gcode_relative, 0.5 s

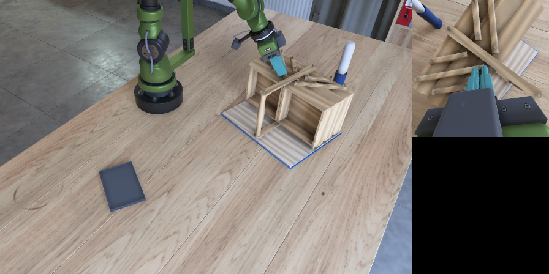R 380 141 953, 44 25 -86, 50 -86 0, 6. Camera 708 -728 1533, -41 59 -69, 82 57 1

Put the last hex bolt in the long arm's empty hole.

G91 G1 X-0.5 Y-0.7 Z-3.5 A0.0 B0.0 C0.0 S0.0
